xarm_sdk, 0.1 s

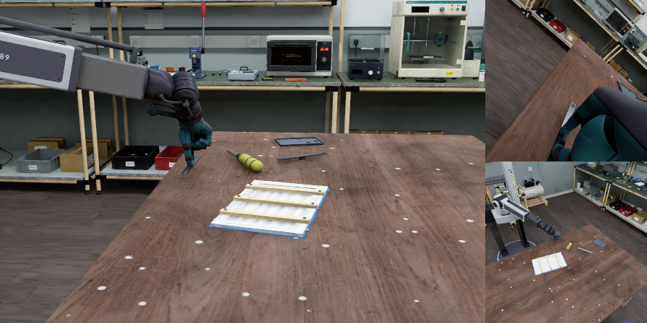R 564 383 801, 0 0 -100, 6 100 0, 0, tips 16 34 122, 16 63 122, 7 33 73, -8 29 66, -17 31 58. Base. Camera 816 -974 1165, -8 96 -26, 100 8 0
arm.set_servo_cartesian([563.8, 382.7, 800.9, -179.9, 0.0, 176.3])
arm.set_gripper_position(0)
arm.move_thumb(15.6, 33.7, 121.6)
arm.move_index(15.9, 62.5, 122.3)
arm.move_middle(6.8, 32.9, 72.9)
arm.move_ring(-8.0, 29.2, 65.7)
arm.move_little(-17.2, 30.8, 58.3)
base.move(0.0, 0.0, 0.0)

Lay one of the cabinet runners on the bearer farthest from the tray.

arm.set_servo_cartesian([563.7, 382.7, 804.6, -179.9, 0.0, 176.3])
arm.move_thumb(16.5, 40.4, 119.7)
arm.move_index(16.7, 56.0, 120.3)
arm.move_middle(6.8, 32.9, 72.8)
arm.move_ring(-8.7, 29.8, 64.5)
arm.move_little(-15.9, 30.9, 59.0)
base.move(0.0, -0.2, 0.0)
